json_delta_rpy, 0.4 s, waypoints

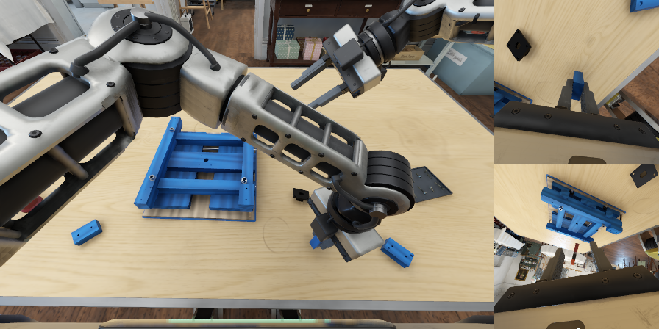R 472 -116 233, -3 75 -67, -84 -38 -39, 49. L 237 -153 59, 0 0 -100, -93 -37 0, 16. Base. Head 0 52. Camera 115 0 458, 61 0 -79, 0 -100 0

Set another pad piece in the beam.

{"right": {"position": {"x": 0.1, "y": 0.0, "z": -0.1}, "rotation": {"roll": 0.0, "pitch": -0.1, "yaw": 0.1}}, "left": {"position": {"x": 39.1, "y": 36.0, "z": 60.2}, "rotation": {"roll": -11.5, "pitch": -4.0, "yaw": 20.8}, "grip": 0.00}}
